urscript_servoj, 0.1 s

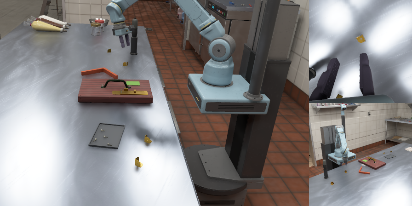R joints 30 41 4 86 -23 82 -15, 526 -240 113, -23 17 -96, 59 81 0, 38. Torso joints 431. Base. Camera 579 1468 586, -13 -89 -43, -99 11 7
servoj([0.5312, 0.7228, 0.0669, 1.4954, -0.4099, 1.4364, -0.2549])
rq_move(119)
set_torso([0.431])
set_base([0.000, 0.000, 0.0000])

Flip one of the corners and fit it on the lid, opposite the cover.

servoj([0.5105, 0.6786, 0.0414, 1.6116, -0.3127, 1.1890, -0.0811])
set_base([0.000, 0.000, 0.0001])
